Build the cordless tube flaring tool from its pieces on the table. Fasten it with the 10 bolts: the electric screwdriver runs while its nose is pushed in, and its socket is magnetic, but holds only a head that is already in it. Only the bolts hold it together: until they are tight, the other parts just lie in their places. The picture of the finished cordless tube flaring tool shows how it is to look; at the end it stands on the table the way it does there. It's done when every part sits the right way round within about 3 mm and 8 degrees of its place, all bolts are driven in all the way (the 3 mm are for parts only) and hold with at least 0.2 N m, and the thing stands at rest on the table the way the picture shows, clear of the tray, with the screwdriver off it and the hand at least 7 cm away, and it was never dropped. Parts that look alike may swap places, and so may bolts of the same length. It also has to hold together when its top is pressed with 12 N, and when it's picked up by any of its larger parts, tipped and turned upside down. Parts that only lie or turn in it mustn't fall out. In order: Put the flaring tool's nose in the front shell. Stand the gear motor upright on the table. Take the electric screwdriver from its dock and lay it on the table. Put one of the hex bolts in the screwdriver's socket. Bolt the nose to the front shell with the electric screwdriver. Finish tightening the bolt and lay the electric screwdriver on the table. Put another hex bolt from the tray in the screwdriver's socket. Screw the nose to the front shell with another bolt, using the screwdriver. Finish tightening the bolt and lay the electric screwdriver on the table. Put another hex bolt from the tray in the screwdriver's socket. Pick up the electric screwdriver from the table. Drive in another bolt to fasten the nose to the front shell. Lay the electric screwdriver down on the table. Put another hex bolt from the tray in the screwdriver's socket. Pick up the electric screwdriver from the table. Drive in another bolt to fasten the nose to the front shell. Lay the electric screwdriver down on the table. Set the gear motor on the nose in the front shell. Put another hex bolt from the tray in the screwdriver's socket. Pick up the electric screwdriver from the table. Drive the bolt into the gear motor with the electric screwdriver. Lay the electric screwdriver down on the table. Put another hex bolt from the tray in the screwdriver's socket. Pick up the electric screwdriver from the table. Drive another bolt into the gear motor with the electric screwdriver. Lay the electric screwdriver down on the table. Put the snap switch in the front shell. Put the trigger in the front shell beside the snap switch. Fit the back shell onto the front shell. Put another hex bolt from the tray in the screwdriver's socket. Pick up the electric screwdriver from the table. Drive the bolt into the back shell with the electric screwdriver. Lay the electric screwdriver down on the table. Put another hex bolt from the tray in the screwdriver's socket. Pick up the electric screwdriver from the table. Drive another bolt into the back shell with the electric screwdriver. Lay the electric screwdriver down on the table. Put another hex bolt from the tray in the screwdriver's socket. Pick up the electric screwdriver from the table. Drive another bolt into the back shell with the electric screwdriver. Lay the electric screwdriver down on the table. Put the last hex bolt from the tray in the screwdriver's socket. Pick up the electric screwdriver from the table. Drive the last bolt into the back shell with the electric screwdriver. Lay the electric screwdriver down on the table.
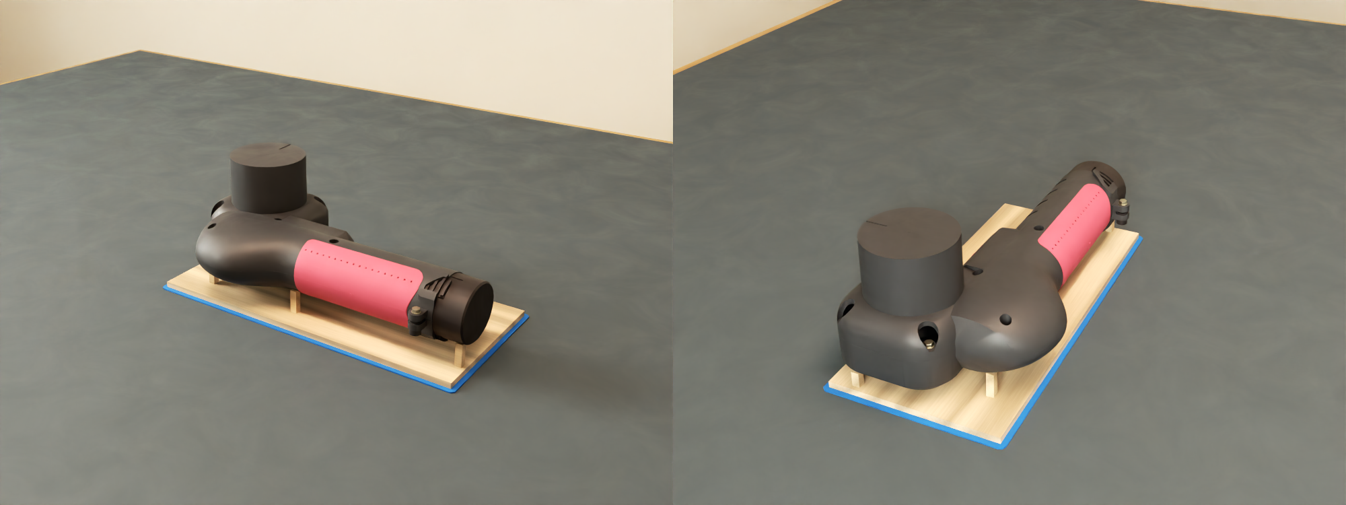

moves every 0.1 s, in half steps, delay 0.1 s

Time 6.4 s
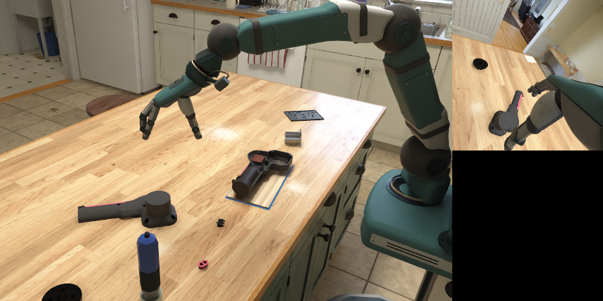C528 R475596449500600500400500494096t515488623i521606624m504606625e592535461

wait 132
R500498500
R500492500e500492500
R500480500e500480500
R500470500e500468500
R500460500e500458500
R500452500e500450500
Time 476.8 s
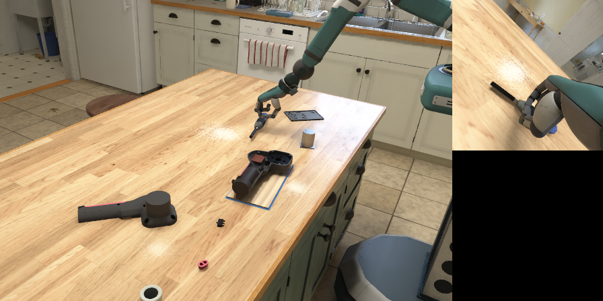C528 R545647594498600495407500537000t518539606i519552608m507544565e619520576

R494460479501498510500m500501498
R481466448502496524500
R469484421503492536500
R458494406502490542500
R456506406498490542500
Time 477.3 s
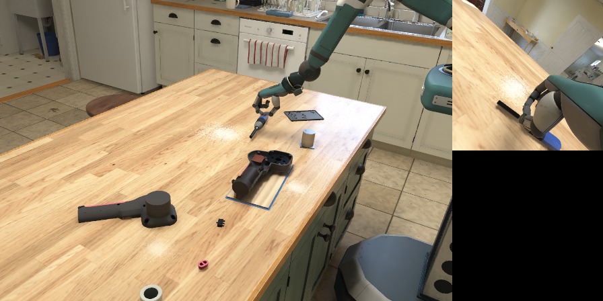C528 R539640580475597496408478532000t518539606i519552608m507545563e619518568

R461528414497490538500
R468554433497492530500
R475580468498496518500
R480588496
R483568515500502502500
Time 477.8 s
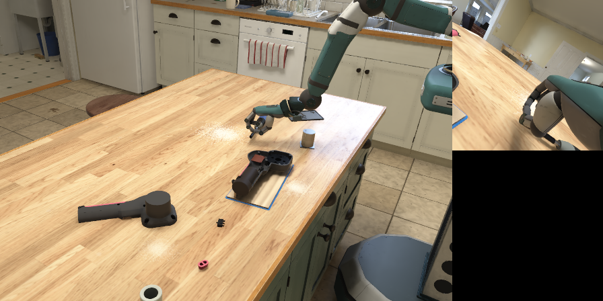C528 R530654568456590493413460528000t518539606i519552608m507545563e610537563

R484538519
R495514516500502500500
R501502512500502500500
hold
R502500504
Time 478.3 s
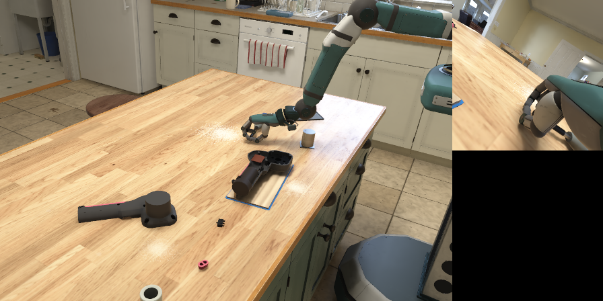C528 R528659571456590494413459529000t518539606i519552608m507545563e610542565

hold
hold
R500500500
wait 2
R502500502
R503498506500502500500
R503498508500502502500
R503498506
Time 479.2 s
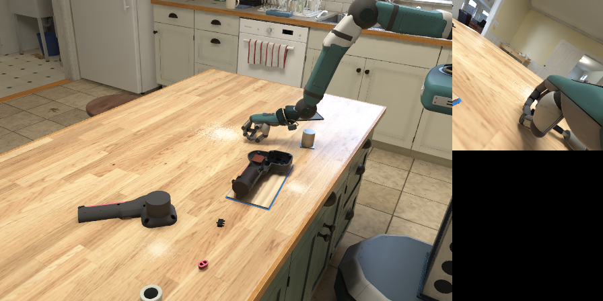C528 R529659572455589494414459530000t518539606i519552608m507545563e610542565

R504500502502500504500
R504500500502500504500
R504500500502500504500
R504500500501500506500
R502502500
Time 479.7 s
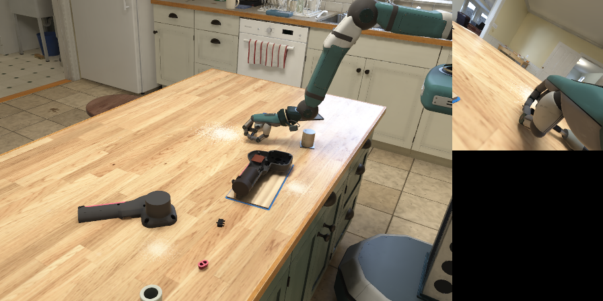C528 R529659572452588495415455529000t518539606i519552608m507545563e610543565

R500502502502500504500
R498498502502500504500
R498498502501500506500
R500498502500500502500
R500498502499500492500
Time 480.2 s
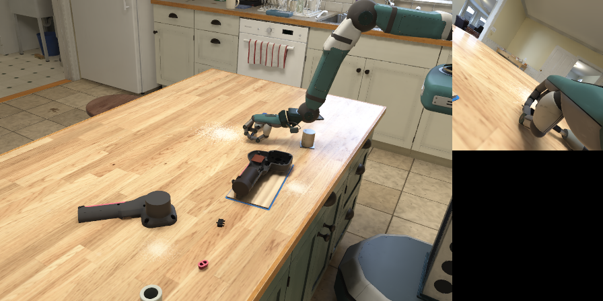C528 R529659573449586496417452529000t518539606i519552608m507545563e609545566

R500498502496500482500
R500500502494502477500
R502502500494502477500
R500500502494502477500
R498500502494502477500
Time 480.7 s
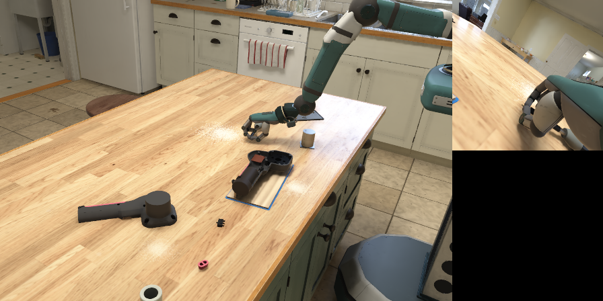C528 R530659573465593493410469531000t518539607i519552608m507545563e610539566

R498498502494502477500
R498496502496502478500
R500496502496502478500t499504498
R500498502496502478500
R500498502494502477500
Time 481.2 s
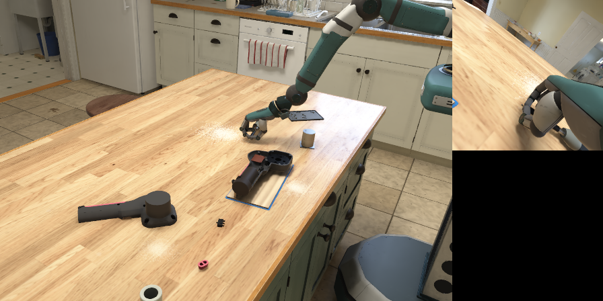C528 R530659573482598489407487534000t518539607i519552608m507545563e611536566

R500498502494502477500
R500500502496502478500
R498500502496502478500
R498500502496502478500
R498500502496502478500
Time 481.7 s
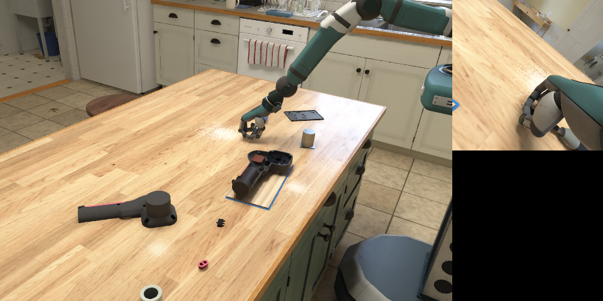C528 R530659573504599484407509535000t518539607i519552608m507545563e611536566

R498500502496502478500
R498498502496502478500
R500498502496502478500t500504498i500497499
R500498502496502480500
R500500502496502480500i501496498
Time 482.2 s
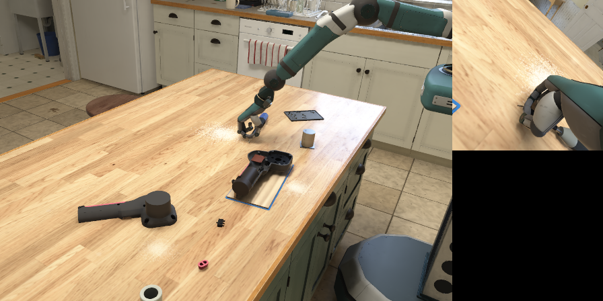C528 R531659573521596480411527536000t518540606i519550607m507545563e610540566

R498502502496500478500t501505498
R498502502496500478500
R498502502498500482500
R500502502499500490500
hold
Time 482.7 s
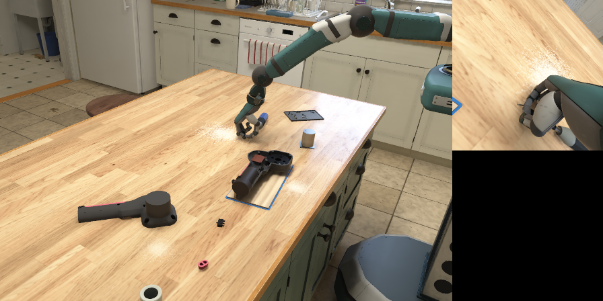C528 R531659573537590477417543536000t518540606i520550607m507545563e609549566

hold
R500500500500500500500
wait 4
R500500500500500502500
R502500500501500510500
R502500500502500520500
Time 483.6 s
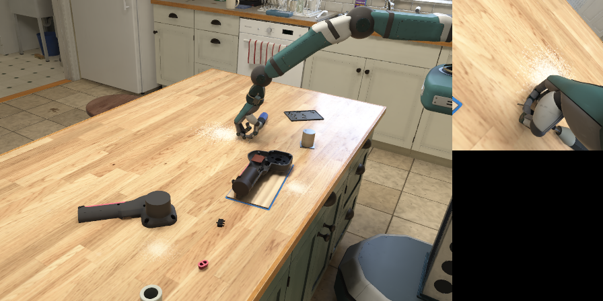C528 R531659574538590477417544536000t518540606i520550607m507545563e609550567

R504498500504498524500
R502496500504498526500
R504498500504500526500
R504500500504500524500
R504504500504498524500
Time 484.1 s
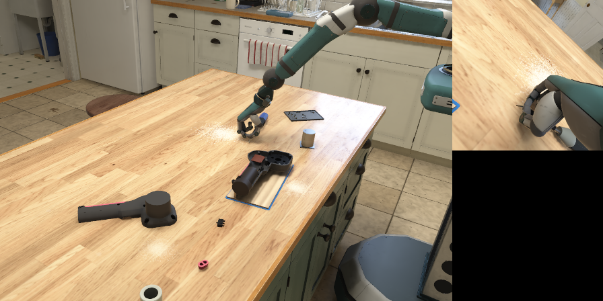C528 R531659574516597481410522536000t518540606i520550607m507545563e611538566

R502502500506498525500
R502502500506498527500
R502500502506498527500
R502502500506498525500
R502504500506498525500
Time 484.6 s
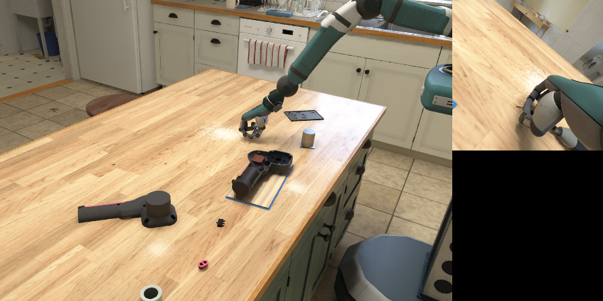C528 R530658574494599486406499535000t519540606i520550607m507545563e611535566

R502504500506498525500t499505497
R502502500506498525500
R502504500506500525500
R504504500506500525500
R502502500506498525500
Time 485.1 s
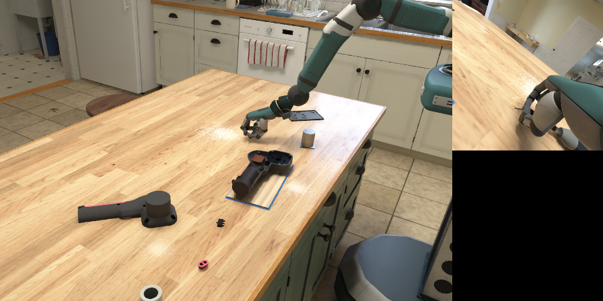C528 R530659574473596491408477533000t519541606i520550607m507545563e611537566

R502502502508498525500
R502504502508498525500
R502504500506498523500
R502506500503500514500
hold
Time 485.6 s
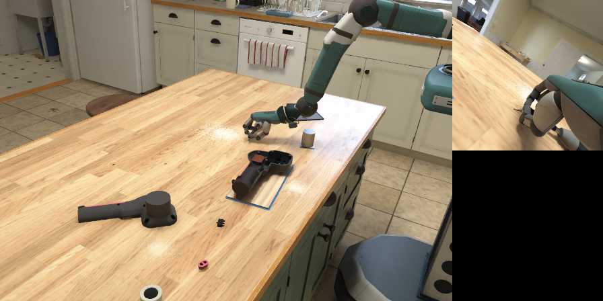C528 R530658574454589496415457529000t518541606i520550607m507545563e610542566

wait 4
Rt500504498
Ri500497498
R496500496500498500500t500503498
R495500490m500500501
hold
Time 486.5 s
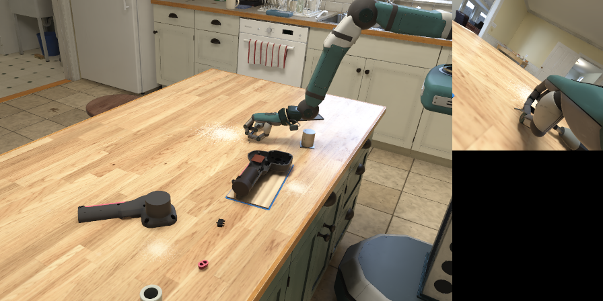C528 R529659574453588496415456529000t518541606i519550607m507545563e610543566

Ri500497499
Rm500500501
hold
Rm500500501
hold
hold
Rm500500501
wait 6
Rt500502499i500499499m500499501
Rt500498500i499505500m500501503
Rt500494501i499509501m500499506
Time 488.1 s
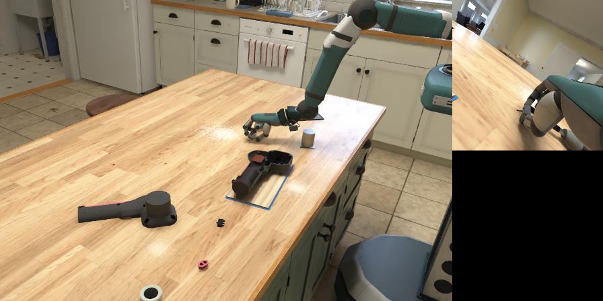C528 R529659573453588496415456529000t518540606i519551607m507544566e610543566

Rt500493501i499509501m500500504
Rt500495500m499500503
Rm499500502
hold
Rm500500502
Rm500500502
hold
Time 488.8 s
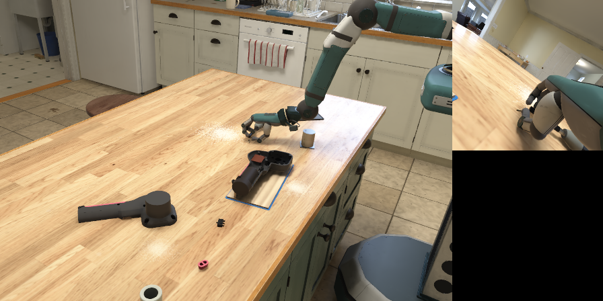C528 R529659573453588496415456529004t518533606i518560608m506544573e610543566

R502494500
R506486499
R506486499
hold
hold
hold
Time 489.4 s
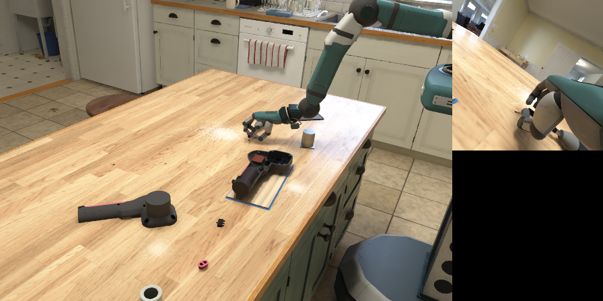C528 R530657573453588496415456529004t518533606i518560608m506544574e610541566

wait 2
R502496502
R503478510500502500500
R506460523500504498500
R514452545503506486500
R522456568504508474500
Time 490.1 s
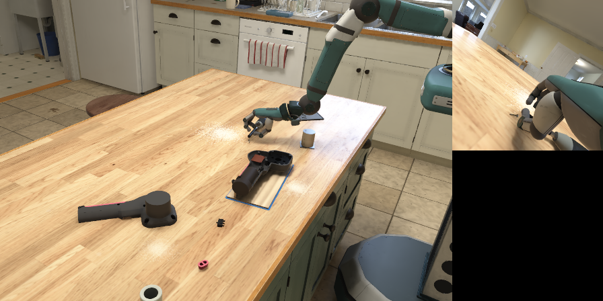C528 R531652576454589497415457530004t518533606i518561608m506544574e612533568

R528464587503508466500
R530474595504508460500
R528482595502506458500
R524484592500506458500
R521490582497506466500
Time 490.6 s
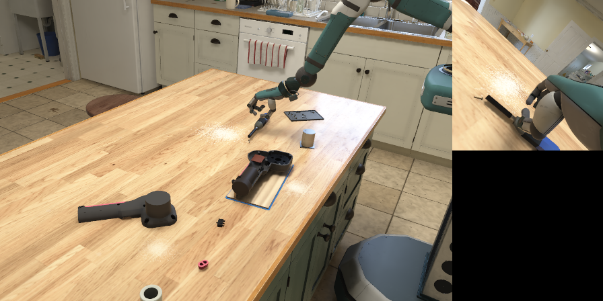C528 R538645596481598501408481535004t518533606i518561608m506544574e618522576

R518496570498504476500
R513506551499504486500
R511510535501504494500
R506508519
hold
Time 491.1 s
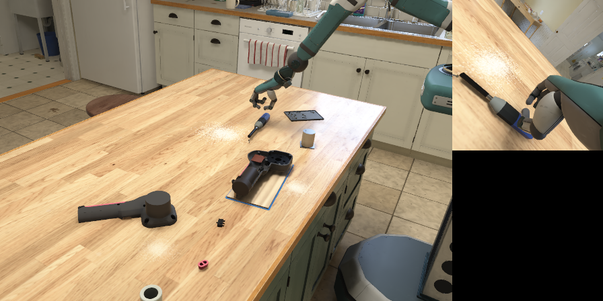C528 R543645611500600500408500539004t518533606i518561608m506544574e621522583

hold
hold
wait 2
Rt500497504i499504505m500500504
Rt500486513i499516514m499503520
Rt501472518i501532517m498523542
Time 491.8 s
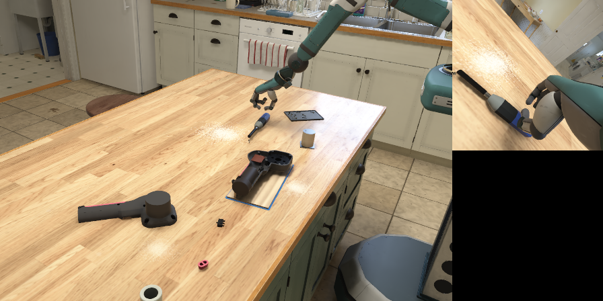C528 R543645612500600500408500539010t518529612i517566615m506543580e621523583

Rt499462512i503536510m498546544
Rt499471505i503526502m500558530
Rt497481499i505511499m502538510
Ri504506499m502521501
Rm502508499
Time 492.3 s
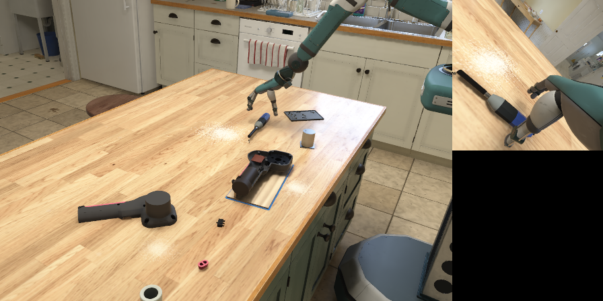C528 R543645612500600500408500539096t516489624i523604625m506601625e621523583

hold
Rm500502500
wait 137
Ri499502500m500493500
Ri496502499m499467495
Ri494501499m499444473
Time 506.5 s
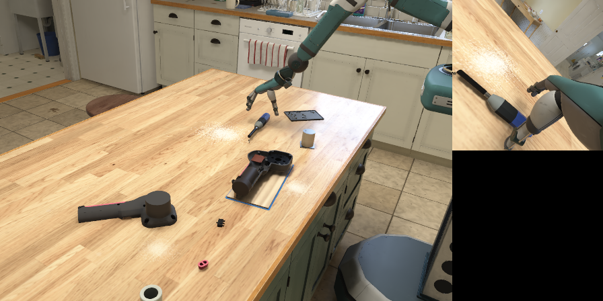C528 R543645612500600500408500539096t515488623i522605624m506595625e621523583

Ri493500500m500448457
Rm502471460
Ri498500500
Rm500498491
Rm500500494
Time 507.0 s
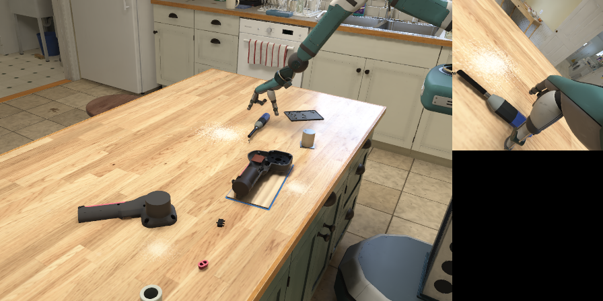C528 R543645612500600500408500539071t515488623i515605624m506543579e621523583

hold
hold
R495496491
R484488476498496500500t500501500i500499500
R468490459498494502500t500511501i500488501
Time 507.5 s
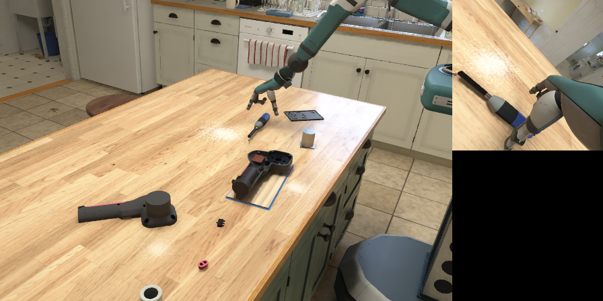C528 R542644610500600500408500538071t515488623i515605624m506544574e620522582

R455500442496494504500t500512501i500489501
R450510433495496506500t500513499i500485495
R450512429493496505500t500511493i500486487
R452514429493496505500t500513486i500486483
R450514427493494505500t501511484i501489488
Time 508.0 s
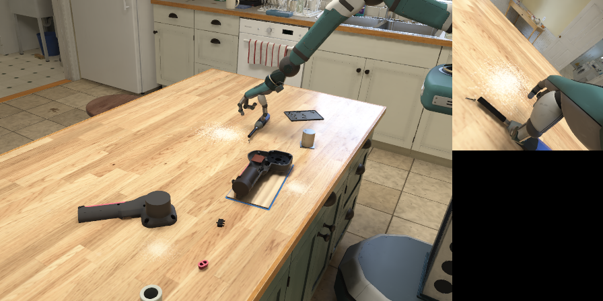C528 R531646596497600496406498535042t515506621i516583616m506544574e617526576

R456514434t501512489i501489495
R465514445496496504500t501512494i501490499
R475514460498496504500t501510498i502488500
R480510472500496502500t501510499i501495500
R488508481i501495500
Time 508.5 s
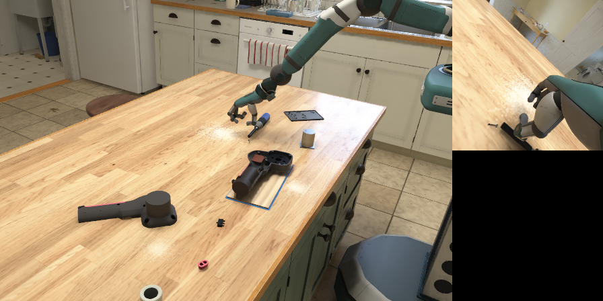C528 R521650581494600492405497530014t517525607i518565608m506544574e612534569

Rt501505500
Rt500498500i500497499
Rt500502497i501491496m500500498
Rt500510495i502486493m500500497
R500500500500500500500t501513494i502487493m500500497
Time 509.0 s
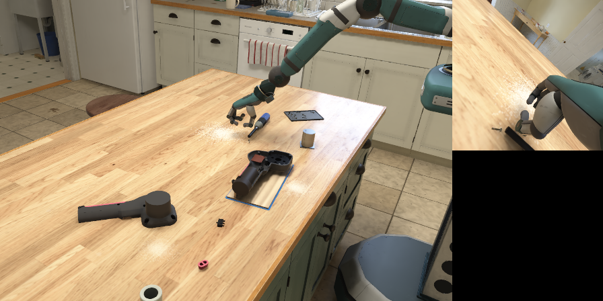C528 R520650580494600492405496530006t518530605i518559606m506544573e612535568

Rt500499502i499506503m500500502
Ri498511506m500500502
Rm500500502
Rm500500501
hold
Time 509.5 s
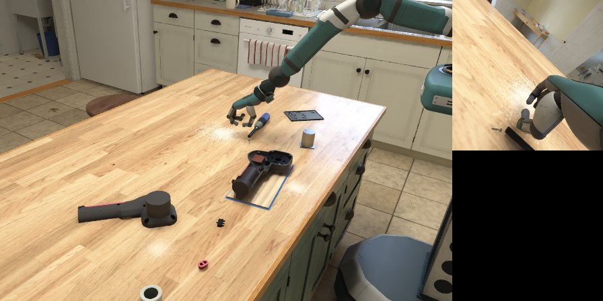C528 R520650580494600492405497530006t518531606i518562608m506544574e612535568

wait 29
R502502498i500499500
R513508489500498498500t500503499i500497499m500500499
R524518480500496496500m500500497
R535526469501494494500t500504499i500497499
R537534463501492492500t500500501i500501501m500500501
R533544467501492492500
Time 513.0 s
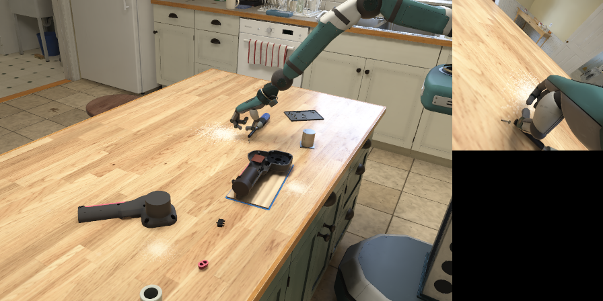C528 R526654575497600492404499527002t518534605i518559607m506543571e611535566

R522548478
R509536489500498498500
R500518496
R500508498m500500501
hold
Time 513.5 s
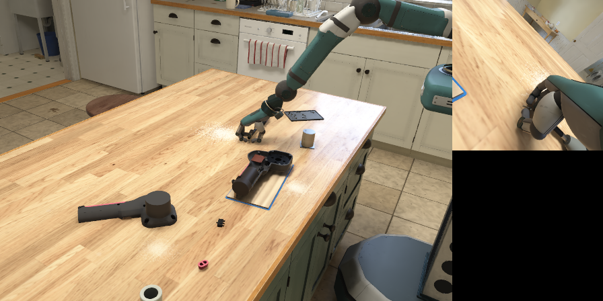C528 R530662572500600493403502524004t518533607i518561608m506543574e610539565

Rt500501500i500499500
Rt500505500i500495500
hold
hold
Ri500495500
Ri501495500
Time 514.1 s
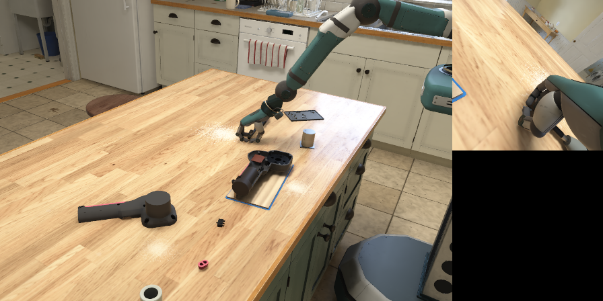C528 R529662572500600493403502524000t518537607i518557608m506543574e610539565

Rt500501500
Rt500503500i500496500
Rt500504500i500497500
Rt500504500
Rt500500499i500499499
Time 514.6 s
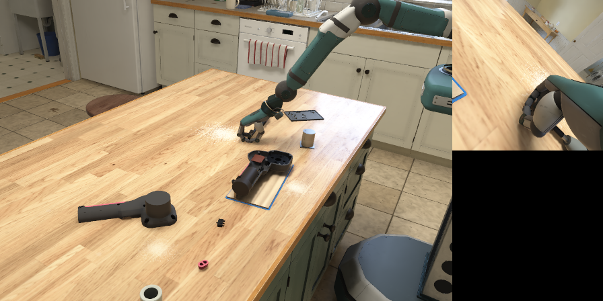C528 R530662571500600493403502524000t517539607i519553608m506543574e610539565

Rt501502498i501497498m500500498
Rm500500497
Rm500500497
R502502500t500502499i500496499m500500497
Rm500500497
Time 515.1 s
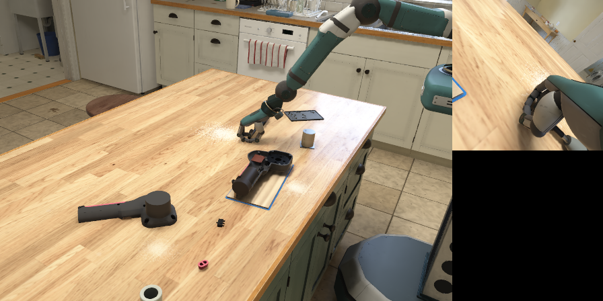C528 R530663572500600493403502524000t518540606i519553608m506543571e610539565

R504500500m500500497
R504498500i501497498m500500497
R502494500m500500497
R498490500t500503498m500501498
R498486500
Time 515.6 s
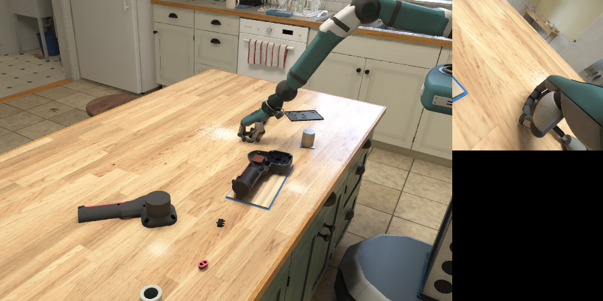C528 R530662572501600493403502524000t518539606i519552608m506543566e610538565

R500486500
hold
hold
hold
Rt500503499
hold
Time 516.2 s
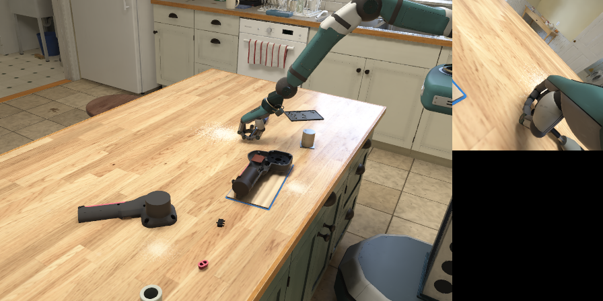C528 R530660572501600493403502524000t518539606i520552608m506544565e611536565

hold
hold
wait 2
R500488502
R500468502
R511454517500502500500
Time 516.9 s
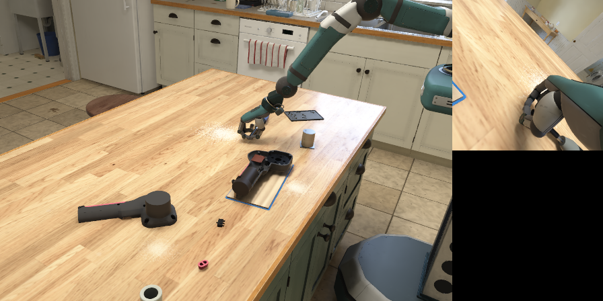C528 R530657572501600493403502524000t518539606i520552608m506544565e611534565

R530456543502508500500
R546466566502512500500
R552478575502512502500
R548486573502512502500
R540490564502512500500
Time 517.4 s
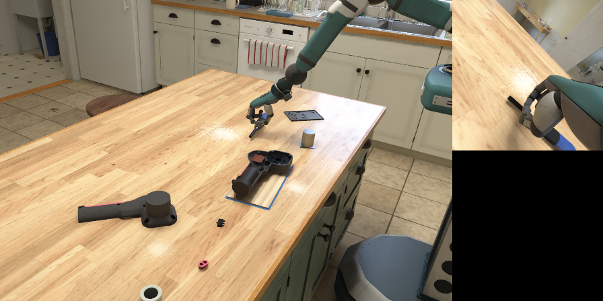C528 R539649585498600494405500531000t518539606i520552608m506544565e616524570

R534490551502508500500
R527492539502506500500
R518494526
hold
hold
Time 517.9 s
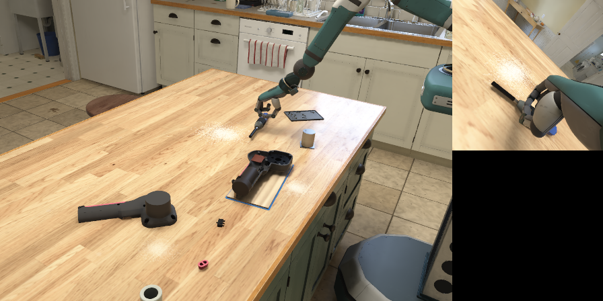C528 R546647595498600495407499537000t518539606i520552608m506544565e619520576

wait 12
Rt500502499
Ri500496497
hold
hold
hold
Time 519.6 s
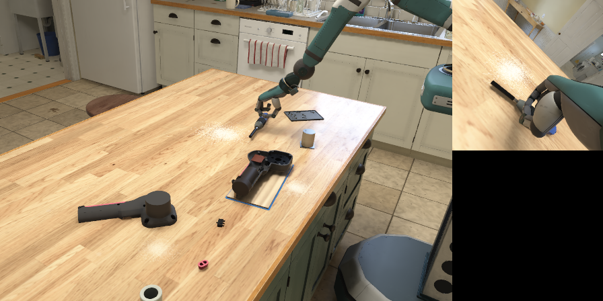C528 R546647595498600495407500537000t518539606i519552608m506544565e619520576

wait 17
R500492500t500503499i501495497m500500499
R496474498500500502500t500504499
R489462485499500508500m500501498
R480466458502496520500i501495496
R472480433503494530500
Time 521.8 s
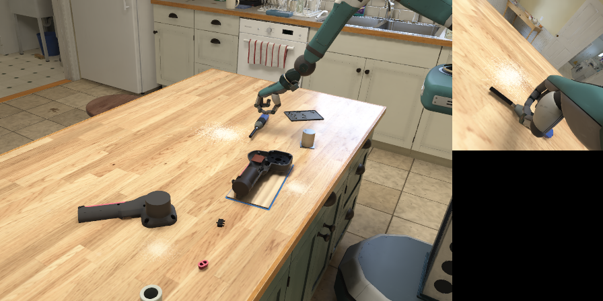C528 R544642593494600495407496537000t518540607i519552608m506545564e621517575

R469490423501492536500
R467500421499492536500
R467506419499492538500
R469522425497492534500
R477548446498494524500
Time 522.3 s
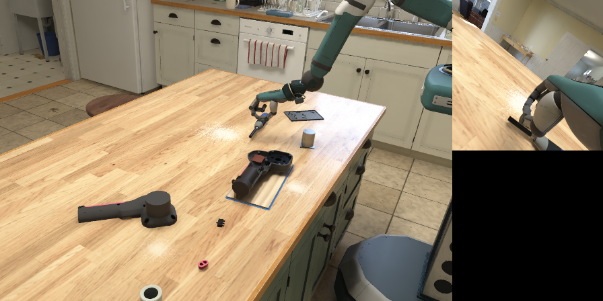C528 R534641572461592494411465530000t518540607i519552608m506545563e615523565

R483570470499496514500
R481580492
R477570506498502502500
R481544514
R490520517500502502500
